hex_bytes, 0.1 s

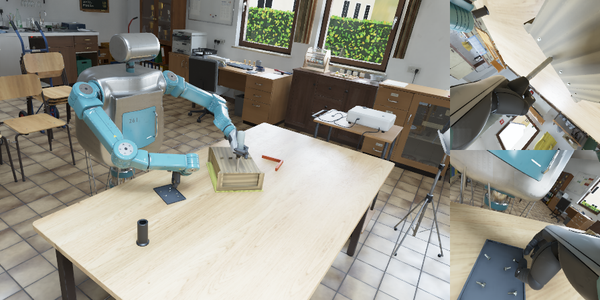R -169 818 1384, -25 97 2, -23 -8 97, 3, tips 17 34 107, 18 60 108, 6 43 74. L 187 634 1417, 94 29 -20, 29 -30 91, 0, tips 37 -65 102, 19 -34 72, 5 -34 71. Base. Camera 841, 4 40 91, 100 -10 0

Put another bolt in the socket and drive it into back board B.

800800800800800800F89800800800800800800800800800800800800800800800FFF800800800800800800800800800800800800
